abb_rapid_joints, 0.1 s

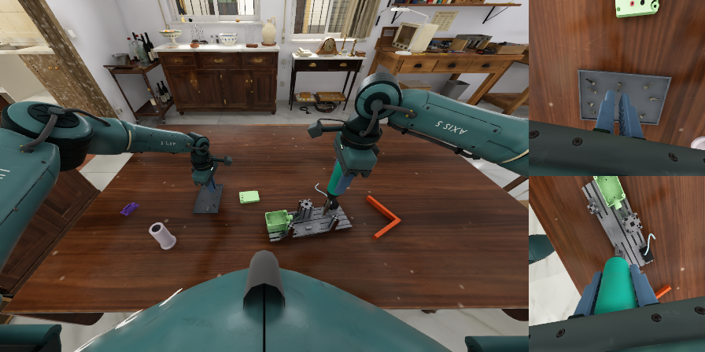R joints 85 48 -77 114 -88 100 -20, 410 -184 254, 0 1 -100, 100 -7 0, 36. L joints 94 22 -133 64 -64 54 -66, 566 204 52, 1 -2 -100, -99 14 -1, 8. Torso joints 406. Base. Head 0 45. Camera 111 0 576, 71 0 -71, 0 -100 0
T_ROB_R: MoveAbsJ [85.5,48.1,-76.6,114.3,-88.3,99.7,-20.1], vmax, fine, tool0;
T_ROB_R: g_MoveTo 36.4;
T_ROB_L: MoveAbsJ [93.5,21.6,-133.3,63.5,-63.5,54.2,-66.0], vmax, fine, tool0;
T_ROB_L: g_MoveTo 8.1;
Set_torso [405.7];
Set_base [0.0,0.0,0.0];
Set_head [0.0,45.1];

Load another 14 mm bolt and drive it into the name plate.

T_ROB_R: MoveAbsJ [82.6,49.5,-78.2,116.0,-91.1,97.6,-18.6], vmax, fine, tool0;
T_ROB_R: g_MoveTo 0.4;
T_ROB_L: MoveAbsJ [92.3,21.8,-131.6,62.8,-66.0,55.7,-65.8], vmax, fine, tool0;
T_ROB_L: g_MoveTo 9.1;
Set_torso [401.2];
